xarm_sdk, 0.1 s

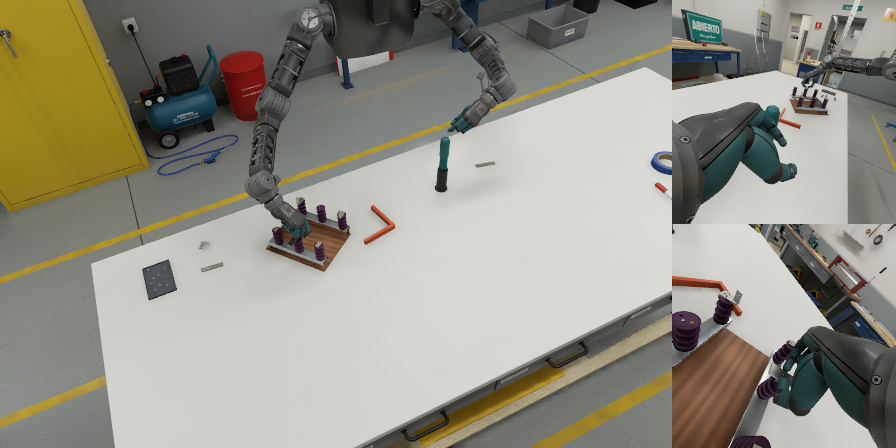R 626 -512 115, 4 -2 -100, 74 67 1, 5, tips 18 32 107, 18 59 109, 6 45 63, -10 43 56. L 417 154 217, -42 -56 -71, -76 65 -6, 19, tips 16 -23 124, 15 -70 125, 6 -44 74, -10 -40 66. Base. Camera 1788 -666 1340, -68 17 -71, 32 94 -8
right.set_servo_cartesian([626.2, -511.7, 115.1, 179.2, 2.4, 132.0])
right.set_gripper_position(42)
right.move_thumb(17.6, 32.4, 106.8)
right.move_index(18.0, 59.4, 108.6)
right.move_middle(6.1, 44.9, 62.6)
right.move_ring(-10.1, 43.2, 55.6)
left.set_servo_cartesian([416.5, 154.3, 217.1, -175.2, -44.7, -133.6])
left.set_gripper_position(164)
left.move_thumb(15.5, -23.5, 123.8)
left.move_index(15.3, -70.3, 125.3)
left.move_middle(5.9, -43.8, 73.9)
left.move_ring(-10.1, -40.0, 65.9)
base.move(0.0, 0.0, 0.0)

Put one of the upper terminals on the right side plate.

right.set_servo_cartesian([626.3, -511.8, 115.3, 179.1, 2.9, 131.9])
right.set_gripper_position(0)
right.move_thumb(17.3, 37.3, 103.8)
right.move_index(19.2, 53.0, 104.6)
right.move_middle(6.2, 44.9, 62.5)
right.move_ring(-10.0, 42.4, 56.3)
left.set_servo_cartesian([416.4, 154.4, 217.0, -175.2, -44.7, -133.6])
left.set_gripper_position(163)
left.move_thumb(15.8, -24.1, 123.9)
left.move_index(15.3, -70.6, 125.4)
left.move_middle(5.9, -43.8, 74.0)
left.move_ring(-10.1, -40.0, 66.0)
base.move(0.1, 0.0, 0.0)
